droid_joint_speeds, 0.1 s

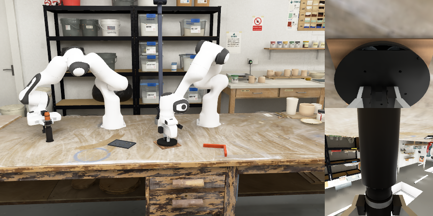R joints -27 49 -53 122 85 118 -165, 332 -734 121, 78 58 -21, -60 80 0, 32. L joints 2 35 36 130 -47 28 -172, 433 10 35, 0 0 -100, 93 37 0, 20. Camera 2013 -113 618, -97 6 -24, 6 100 0

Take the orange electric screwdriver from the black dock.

[0.05, -0.12, -0.07, 0.05, -0.05, 0.00, 0.06, 1.00, -0.12, -0.13, 0.13, 0.07, 0.12, 0.06, -0.10, 0.75]
